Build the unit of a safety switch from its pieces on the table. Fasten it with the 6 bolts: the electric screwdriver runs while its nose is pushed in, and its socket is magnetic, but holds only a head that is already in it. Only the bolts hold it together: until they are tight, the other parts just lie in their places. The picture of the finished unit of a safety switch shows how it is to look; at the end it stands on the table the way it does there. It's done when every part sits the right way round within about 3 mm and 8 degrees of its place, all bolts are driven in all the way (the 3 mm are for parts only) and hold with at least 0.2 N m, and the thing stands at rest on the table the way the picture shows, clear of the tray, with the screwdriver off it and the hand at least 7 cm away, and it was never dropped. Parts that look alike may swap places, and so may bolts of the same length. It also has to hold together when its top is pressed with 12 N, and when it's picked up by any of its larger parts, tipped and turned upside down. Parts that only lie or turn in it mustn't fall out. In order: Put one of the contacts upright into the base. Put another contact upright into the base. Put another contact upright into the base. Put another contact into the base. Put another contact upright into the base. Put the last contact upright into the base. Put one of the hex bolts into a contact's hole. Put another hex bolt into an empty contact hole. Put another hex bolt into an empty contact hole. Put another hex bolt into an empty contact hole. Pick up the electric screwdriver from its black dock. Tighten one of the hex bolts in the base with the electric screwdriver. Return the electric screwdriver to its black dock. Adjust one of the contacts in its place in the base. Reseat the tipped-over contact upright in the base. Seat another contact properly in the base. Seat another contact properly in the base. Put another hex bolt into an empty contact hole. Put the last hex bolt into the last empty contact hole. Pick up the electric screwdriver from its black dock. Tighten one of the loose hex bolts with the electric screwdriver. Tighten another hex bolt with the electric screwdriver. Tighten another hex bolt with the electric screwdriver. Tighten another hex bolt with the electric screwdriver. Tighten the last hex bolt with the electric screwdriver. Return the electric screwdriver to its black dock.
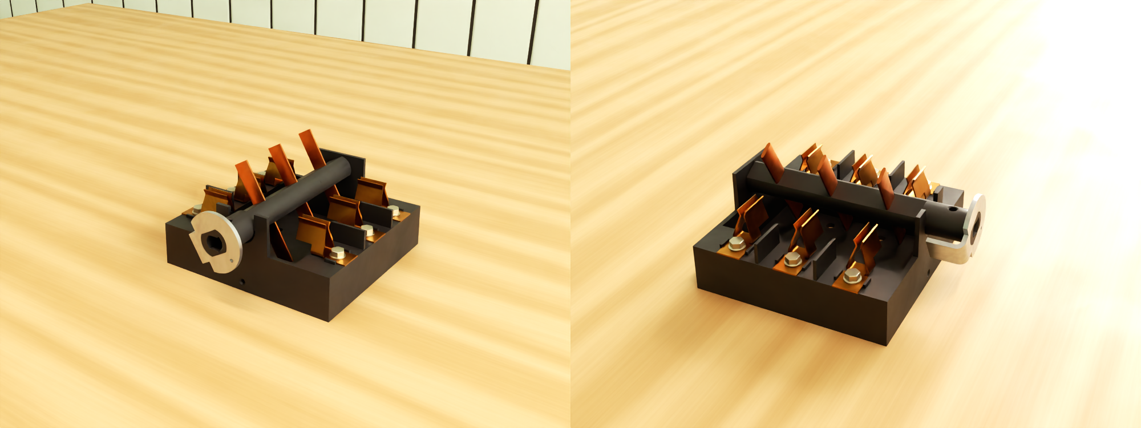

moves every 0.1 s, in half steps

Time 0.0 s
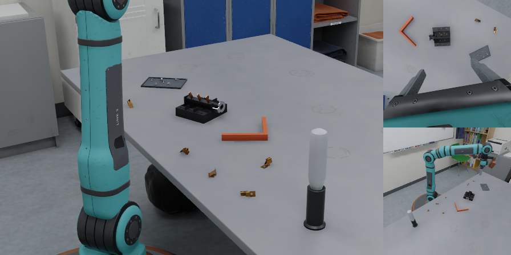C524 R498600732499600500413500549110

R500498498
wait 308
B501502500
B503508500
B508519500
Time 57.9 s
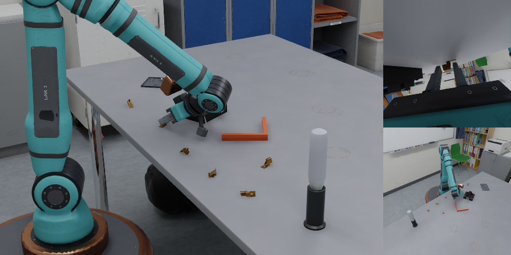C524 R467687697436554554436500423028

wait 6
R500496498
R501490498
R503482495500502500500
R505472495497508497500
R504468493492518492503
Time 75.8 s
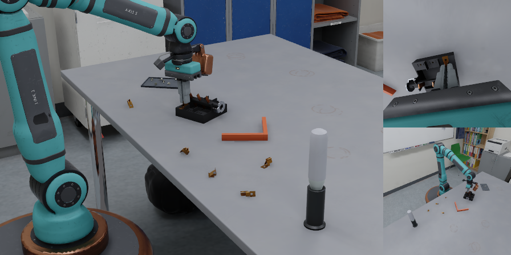C524 R483680715503600497423504564004

R501500498511500510500
hold
hold
hold
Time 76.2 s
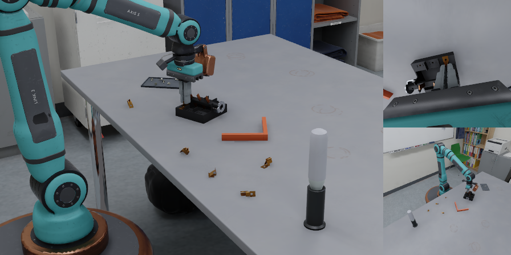C524 R483680715499600501423499564004

hold
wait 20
R500500498500500500506
hold
hold
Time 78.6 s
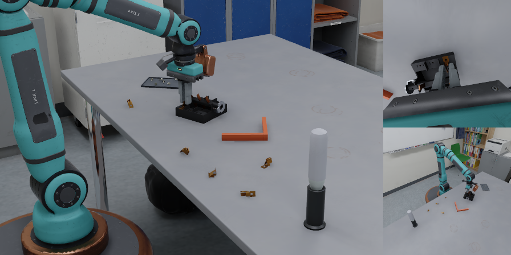C524 R483680715499600501423499564010

hold
R498496499
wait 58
R498492500
R498484499
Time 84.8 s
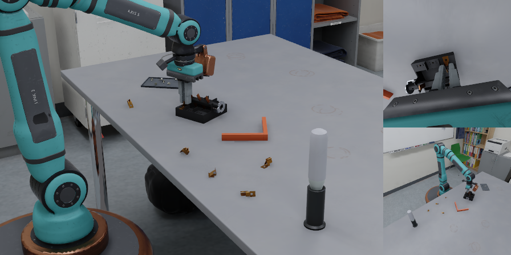C524 R483680715499600501423499564010

R496466499500498500500
R492448500498496500500
R478440510495486503500
R462442520491476506505
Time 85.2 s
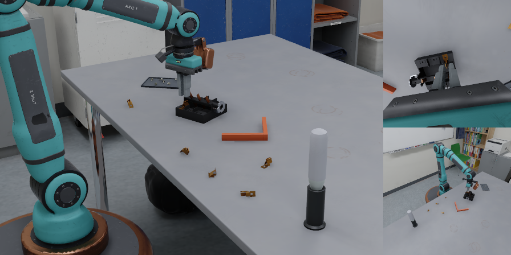C524 R482672715499600500421499562010

R439462536486460510500
R418486545480448511500
R402504553474438512500
R394514557472434511500
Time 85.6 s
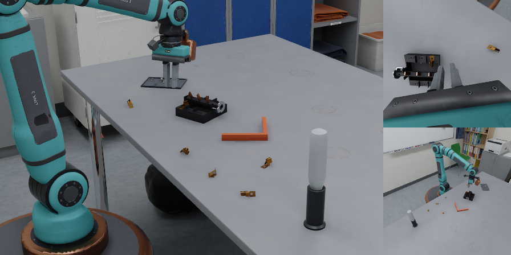C524 R469668722495599488407500538015

R393520559471432509500
R391522560470430505504
R394528557470432503500
R398534556471434501500
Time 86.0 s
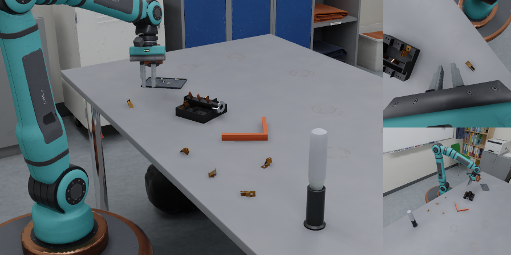C524 R451672732501595469400500497019

R410538551475440498500
R421536546479446497500
R438530534485458496500
R456522523489472497500
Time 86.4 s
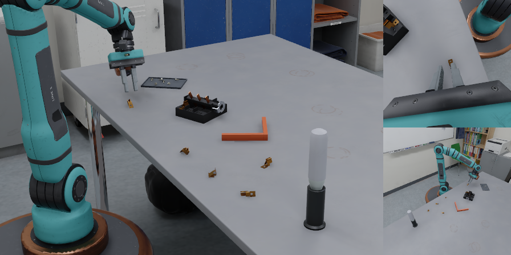C524 R437678740515590458406500465019

R474514512494484499503
hold
R496502501500498500497
hold
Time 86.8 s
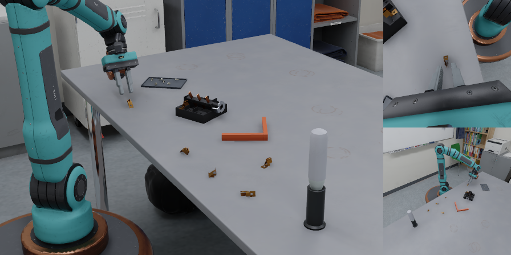C524 R434680742519588457409499458017

hold
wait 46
R500502498
R500510498
R500524500500502500500
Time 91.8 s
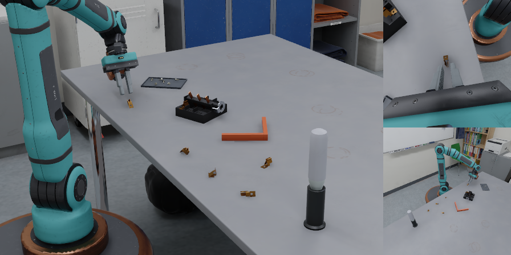C524 R434681742519588457409500458018

R502536500
R504538499500504500500
R502528500
R500516498
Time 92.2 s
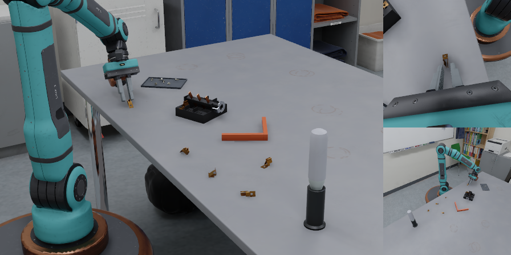C524 R435687742518588457408499460018

hold
hold
hold
R500498500500500500497
R500498500500500500496
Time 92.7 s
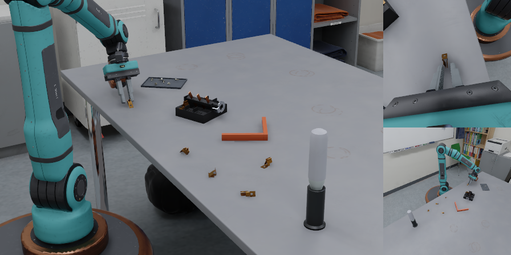C524 R435688742518588457408500460018

hold
R500498498500500500497
hold
R500498498500500500497
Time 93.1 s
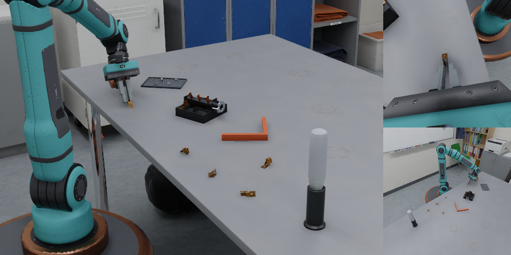C524 R435688742518588457408499460011

hold
R500498498500500500497
hold
hold
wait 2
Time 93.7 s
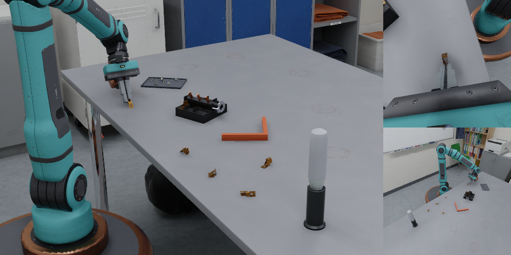C524 R435688742518588456408499460004

R500498498500500500508
hold
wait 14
R500494500502500501500
R500486500
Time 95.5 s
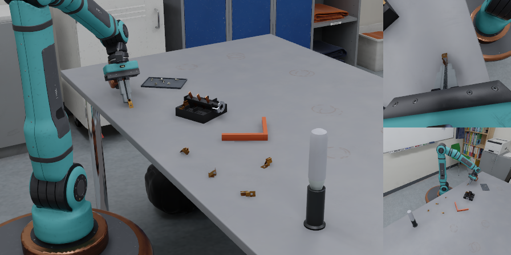C524 R435688742518588457408499460004

R505474505509500504500
R513464509520500507500
R521458520536502514500
R529460526550502521500
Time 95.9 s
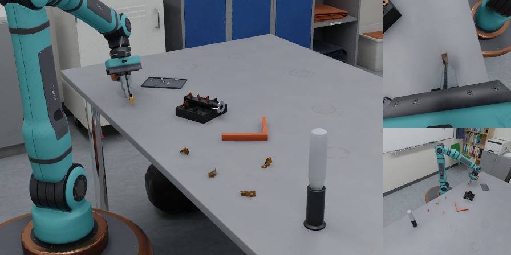C524 R436684743515592463408499460004

R537464532562502526500
R540472536569502529500
R542476539573502529500
R543480541575504529500
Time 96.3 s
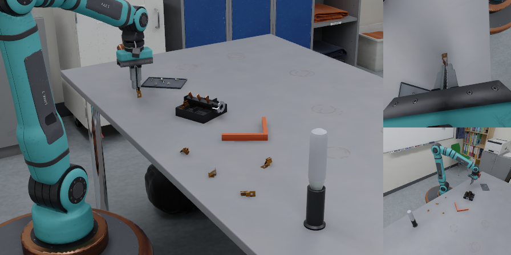C524 R443678750497600503408498461004

R545484541575504527500
R544484539575504527500
R544486539576504527500
R544488539576504527500
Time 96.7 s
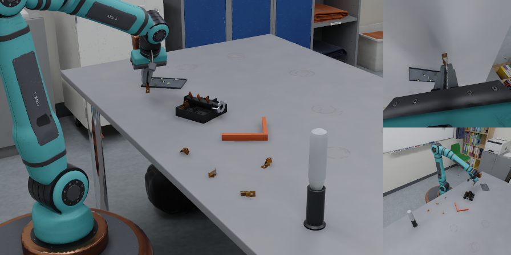C524 R450676757481587545407499463004

R544496539572504526500
R540502536565504523500
R531512527552504518500
R521522518538502513500
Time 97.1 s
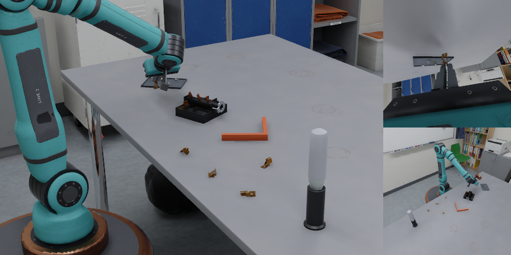C524 R457676763472560575406499465004

R513526509523502509500
R507528502
R503524497504500501500
R500518492
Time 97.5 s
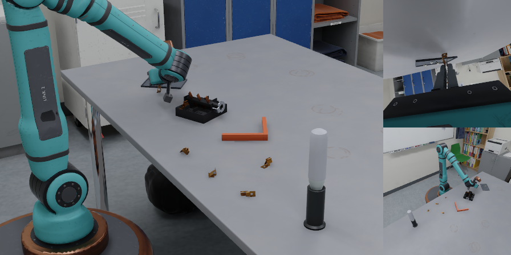C524 R459681764471552580406499466004

R502514489
R501512487500500500508
R502512489
R502512489
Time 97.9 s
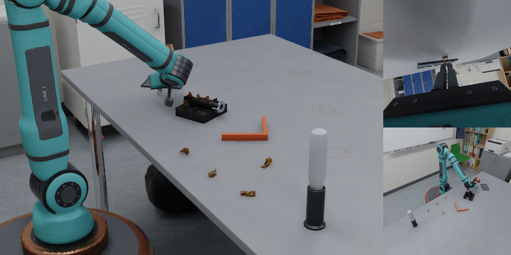C524 R460683762471551581406500466005

R502512489
R502514491
R501512494
R499508496
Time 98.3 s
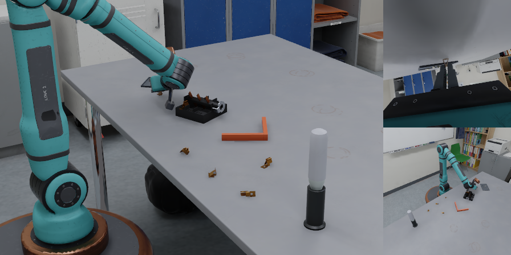C524 R461685761470551581406500466005

hold
R498504499
hold
hold
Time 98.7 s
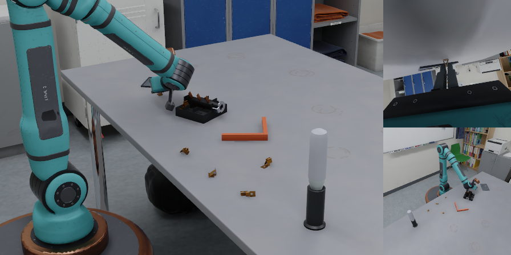C524 R461685761470551581406500466005

hold
hold
R498502500498500499514
R498502500498500499511
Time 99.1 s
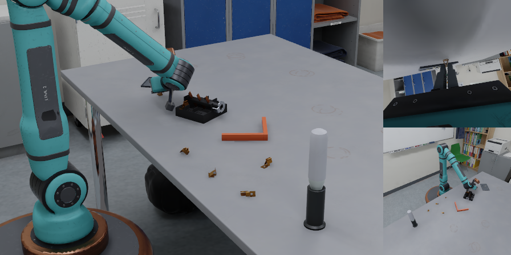C524 R461685761471551581406500466006

hold
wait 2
R498498499
hold
hold
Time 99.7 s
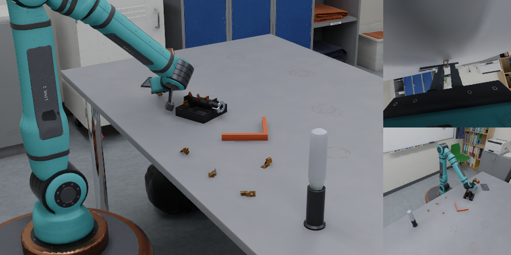C524 R461686761471552581406500466016

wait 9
R500494498
R501486494
R500470492498504500500
R502448489496514499500
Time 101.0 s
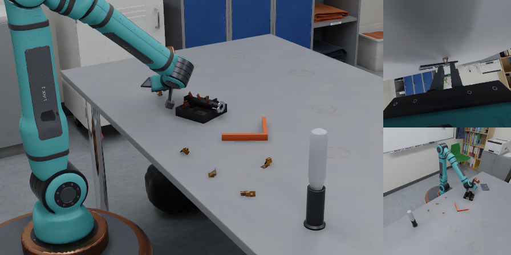C524 R461683760472552581406499467016

R500432490491526498500
R500426492487542497500
R499434494483556496500
R499450496479566497500
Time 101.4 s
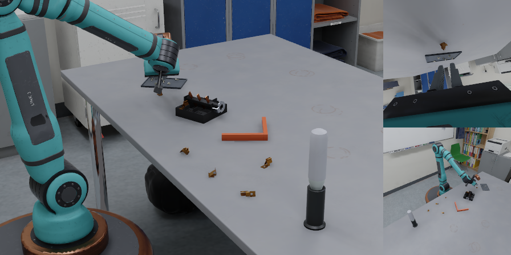C524 R461672759492559580400499491016

R501468498479568499500
R502482500482562500500
R502492500484554502500
R500496500486548501500
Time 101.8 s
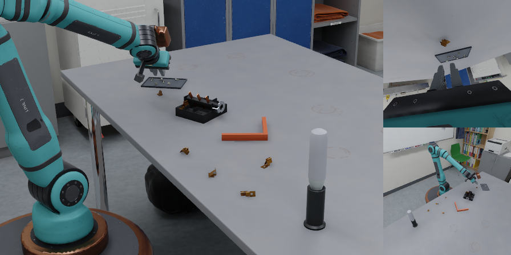C524 R461669759519569570404499527016

R498496499488544503500
R498496500488540503500
R498496499489538505500
R500496500489538505500
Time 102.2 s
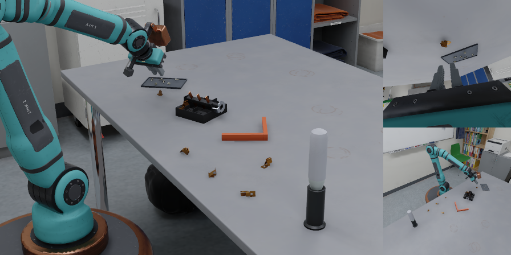C524 R461669759532574559413499549016

R500496498489540507500
R500496500489542507500
R500498500490544509500
R500498500488552511500
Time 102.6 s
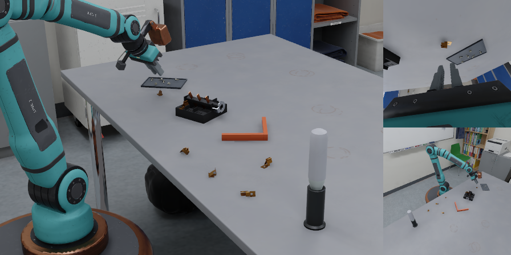C524 R461669759541579545427499568016

R500498500487562515500
R500496500488572517500
R500498500488576519500
R500498500489576521500
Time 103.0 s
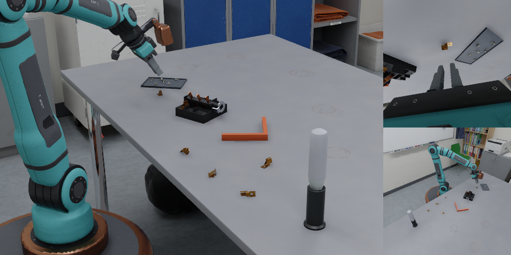C524 R461669760546586524455499589016

R500498500491576523500
R498498499494576524500
R496500499498576525500
R498500499500574527500
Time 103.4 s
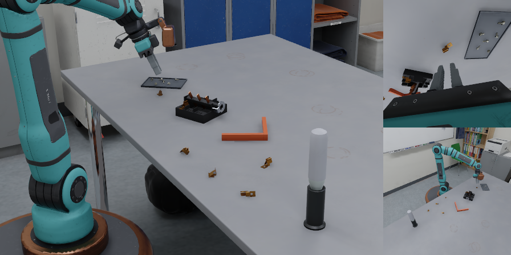C524 R461669760537593499504500600016

R498500499504574526500
R500498500506574525500
R498500500508576525500
R498500500510576522500
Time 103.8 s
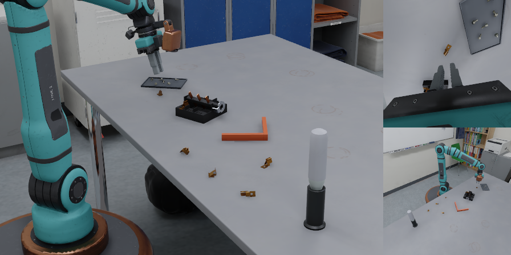C524 R461669760520597489547500588016

R498502500513574521500
R498510500515572519500
R498522500516572517500
R498540500518566514500
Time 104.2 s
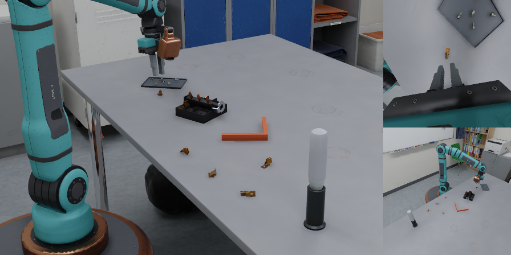C524 R460672761505600492580500560016

R498554499517560510500
R497554497514546507500
R498542499509532504500
R498526499505516503500
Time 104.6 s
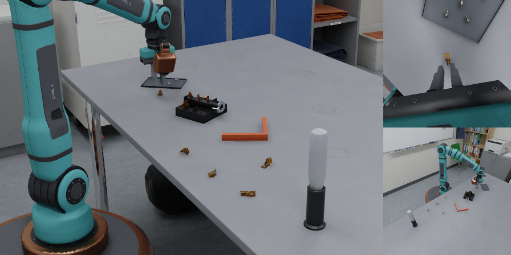C524 R460681760500600499593501536016

hold
hold
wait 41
R500500500
R502504500
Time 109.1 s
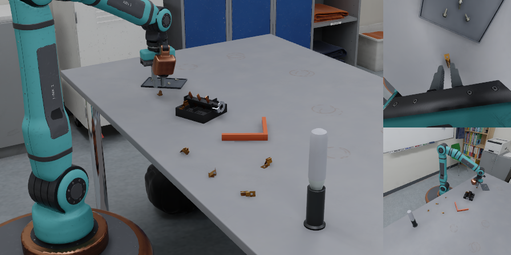C524 R460682760499600500594501535016

R504512499
R503522497
R503526497
R501520498
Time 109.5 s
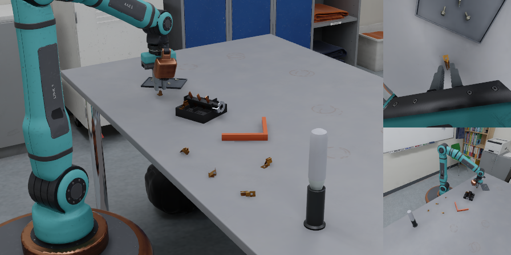C524 R461685760499600500594501535016

R502512500
R500504500
hold
hold
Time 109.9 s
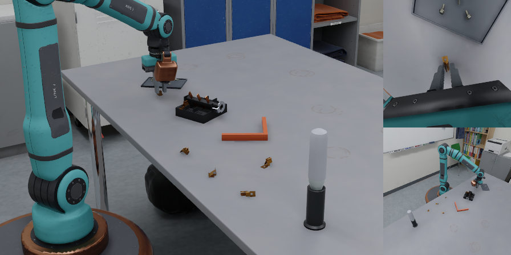C524 R461687760499600500594501535016

R498498499502502500497
hold
R500498498500500500497
hold
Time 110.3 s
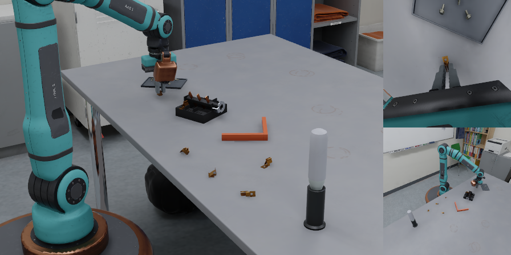C524 R461687760499600500594500534009

R500498500500500500497
hold
R500498498500500500497
R500498498
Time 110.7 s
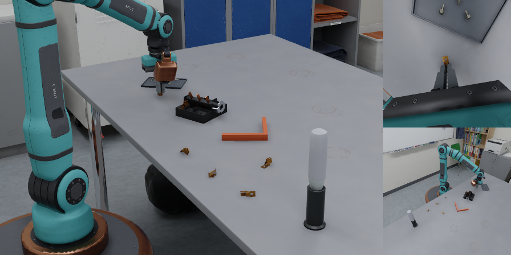C524 R461687760499600500594501535004

hold
R498498500500500500507
hold
hold
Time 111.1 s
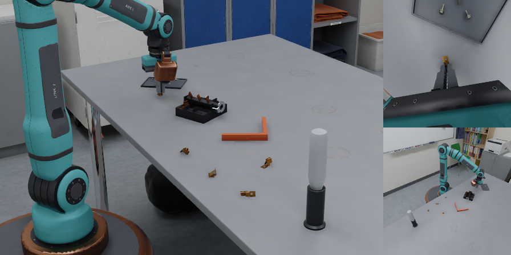C524 R461687760499600500594501535004

hold
R500498498
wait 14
R500494498
R500486498
R505470495500506500500
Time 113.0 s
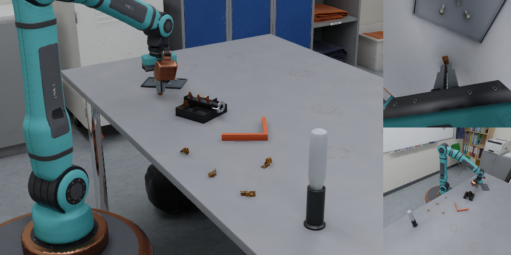C524 R461686760499600500594501535004

R515456486500514502500
R532448472499528504500
R551446457498542509500
R569452446498556511500
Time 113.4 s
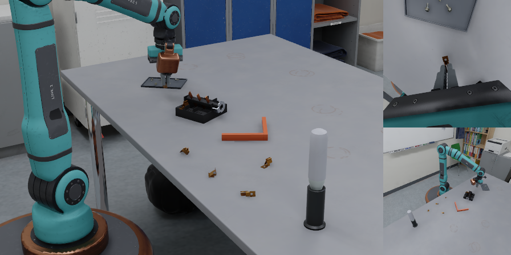C524 R468677756496600500598504517004

R583464436499566513500
R590472431499572513500
R592476428501576512500
R588478429503576512500
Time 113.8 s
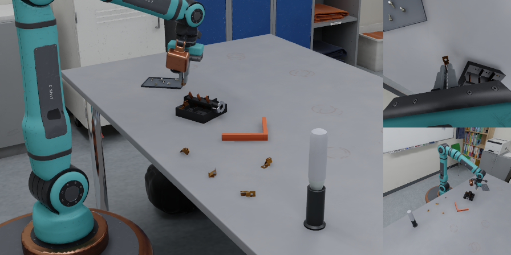C524 R481673746489599503597511481004

R582484431503572512500
R571496435502564510500
R556508443504552507500
R532520453503538505500
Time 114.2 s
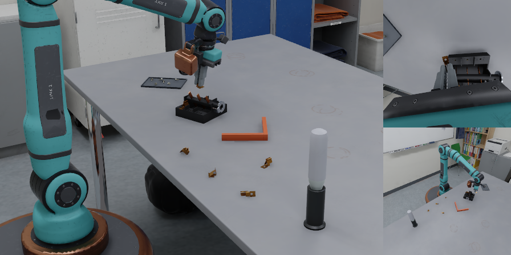C524 R495672734485598511580519442004

R510530465502522501500
R496530476500510500500
R490524484
hold
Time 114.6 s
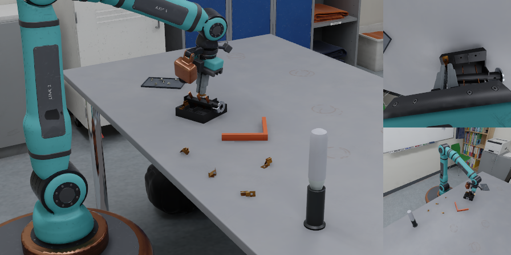C524 R495677729485598512575520437004

R495504495500500500500
hold
hold
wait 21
R497500497
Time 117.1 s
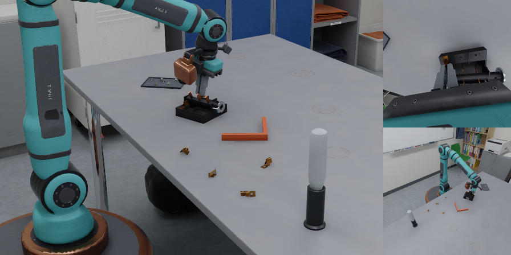C524 R495678729485598512575520437004

R497504495
hold
R498504499
R500502498
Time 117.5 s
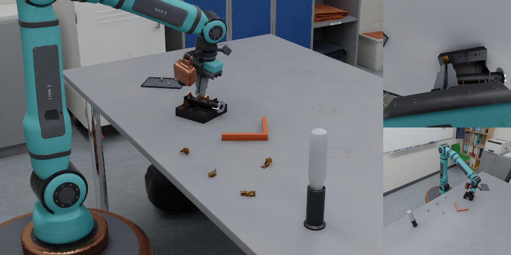C524 R495679729485598513575520437004

R500504498
hold
R498502499
R498498499
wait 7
